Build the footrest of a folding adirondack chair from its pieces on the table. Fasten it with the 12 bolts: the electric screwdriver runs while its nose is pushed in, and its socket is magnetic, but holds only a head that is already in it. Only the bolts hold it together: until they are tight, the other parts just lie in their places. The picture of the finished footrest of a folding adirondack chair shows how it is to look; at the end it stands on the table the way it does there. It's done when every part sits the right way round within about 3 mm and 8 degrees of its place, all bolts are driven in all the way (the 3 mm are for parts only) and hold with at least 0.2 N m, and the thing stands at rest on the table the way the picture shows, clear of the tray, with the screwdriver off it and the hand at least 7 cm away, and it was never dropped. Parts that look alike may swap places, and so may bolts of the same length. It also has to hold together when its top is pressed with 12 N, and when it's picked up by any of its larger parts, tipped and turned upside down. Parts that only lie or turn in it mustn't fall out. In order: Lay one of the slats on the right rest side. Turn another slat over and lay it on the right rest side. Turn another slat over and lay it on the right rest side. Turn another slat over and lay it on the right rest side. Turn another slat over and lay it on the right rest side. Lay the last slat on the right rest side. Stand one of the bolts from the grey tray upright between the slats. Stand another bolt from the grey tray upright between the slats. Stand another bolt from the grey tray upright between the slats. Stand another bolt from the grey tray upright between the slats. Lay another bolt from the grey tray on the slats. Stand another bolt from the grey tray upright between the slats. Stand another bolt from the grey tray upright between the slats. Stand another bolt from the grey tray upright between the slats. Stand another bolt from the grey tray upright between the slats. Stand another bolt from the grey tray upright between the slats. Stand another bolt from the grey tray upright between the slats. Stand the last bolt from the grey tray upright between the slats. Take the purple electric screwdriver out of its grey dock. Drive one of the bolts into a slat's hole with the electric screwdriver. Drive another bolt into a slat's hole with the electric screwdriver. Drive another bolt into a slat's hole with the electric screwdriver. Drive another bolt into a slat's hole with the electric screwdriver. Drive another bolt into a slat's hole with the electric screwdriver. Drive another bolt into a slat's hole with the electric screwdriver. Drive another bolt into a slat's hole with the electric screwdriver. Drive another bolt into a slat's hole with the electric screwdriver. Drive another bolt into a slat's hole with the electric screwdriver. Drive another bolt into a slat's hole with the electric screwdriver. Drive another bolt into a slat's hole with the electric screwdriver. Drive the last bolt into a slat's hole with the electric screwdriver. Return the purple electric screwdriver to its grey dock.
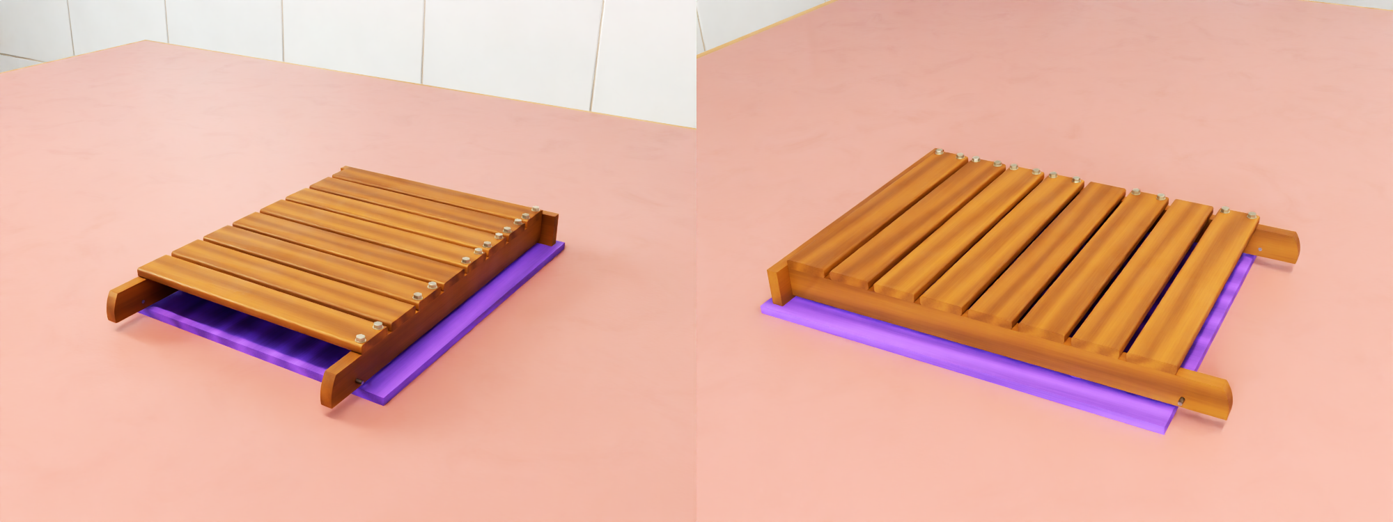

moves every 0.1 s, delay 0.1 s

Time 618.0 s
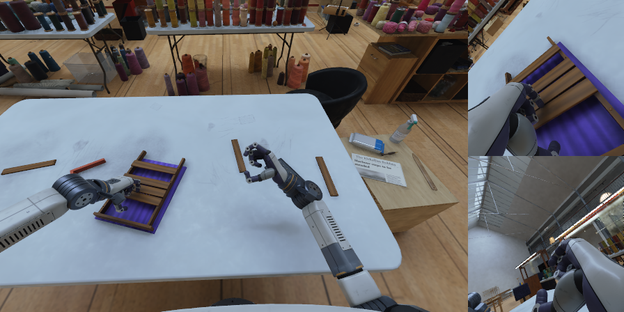C549 R505617339400500495496436577026t516519606i517575607m506544574r490540566l479539560e575636247 L407662333499600493477493403040t515491615i515416616m506457574r490460566l479461560e365586244 E497549

hold
L500500498
hold
L500500500
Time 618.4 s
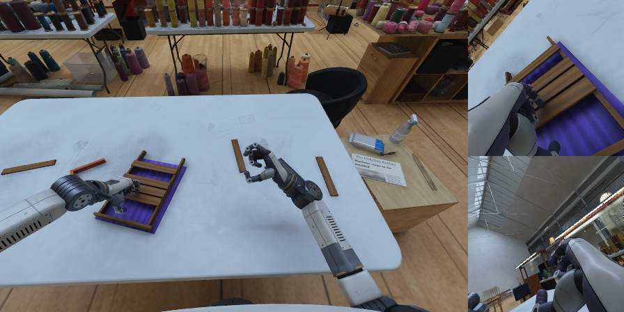C549 R505617339400500495496436577026t516519606i517575607m506544574r490540566l479539560e575636247 L407661333499600493477493403040t515491615i515415616m506457574r490460566l479461560e364585243 E497549

L500499502
L500496503
L500493502t500497497i501504494
L501492501t500496497i500502500
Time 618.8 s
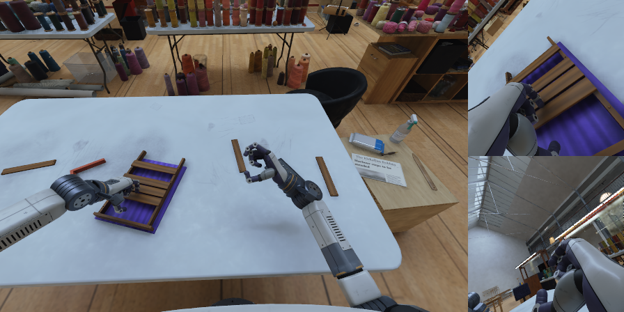C549 R505617339400500495496436577026t516519606i517575607m506544574r490540566l479539560e575636247 L407661333499600493477493403040t515491615i515416616m506457574r490460566l479461560e364585244 E497549

L501493500t500494499i501505500m500500499r500500499l500499499
L500496500t500491498i501509499m500500497r500500497l500500497
Lt501489498i502512496l501500497
L500500500i501508497m500500497r500500497l501500497
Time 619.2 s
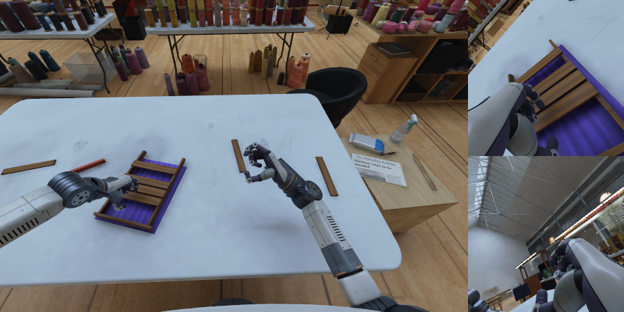C549 R505617339400500495496436577026t516519606i517575607m506544574r490540566l479539560e575636247 L407658333499600493477493403027t515482612i516425613m506456572r490460564l479461558e364584243 E497549

Lt500497499i500502499m500500497r500500497l501499497
Lt500506497i499494496m500500503r500500502l500500502
Lr500500502
Lt501505497
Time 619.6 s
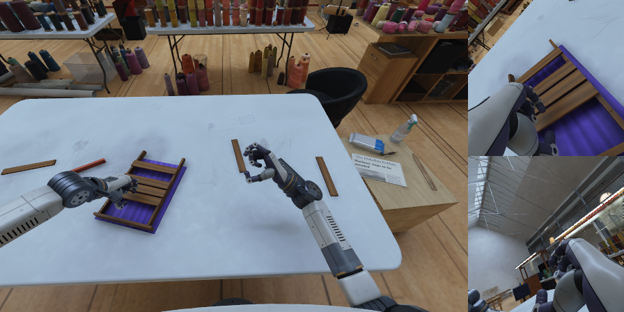C549 R505617339400500495496436577026t516519606i517575607m506544574r490540566l479539560e575636247 L407658333499600493477493403023t516480609i516427609m506457572r490460563l479461557e364584243 E497549

Lt500501498i500499499r500500502l500500502
hold
Lt500499499
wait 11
L500499502
L499496508501500501500
